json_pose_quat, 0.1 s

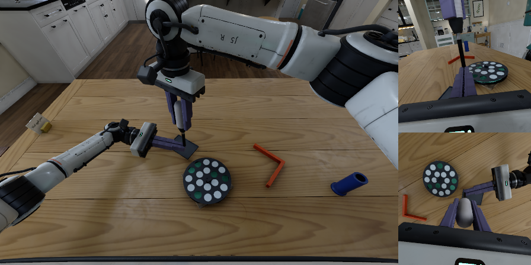R 464 52 216, 0 0 -100, 58 82 0, 33. L 466 62 83, -18 -98 -11, -98 18 0, 1. Base. Head 0 50. Camera 147 0 547, 64 0 -77, 0 -100 0
{"right": {"position": [0.464, 0.052, 0.216], "rotation": [0.000, -0.303, -0.953, -0.002], "gripper": 0.033}, "left": {"position": [0.466, 0.062, 0.083], "rotation": [0.512, 0.477, -0.573, 0.427], "gripper": 0.001}, "base": [0.000, 0.000, 0.000], "head": [-0.001, 0.873]}

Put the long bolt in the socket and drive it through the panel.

{"right": {"position": [0.464, 0.052, 0.217], "gripper": 0.000}, "left": {"gripper": 0.014}}
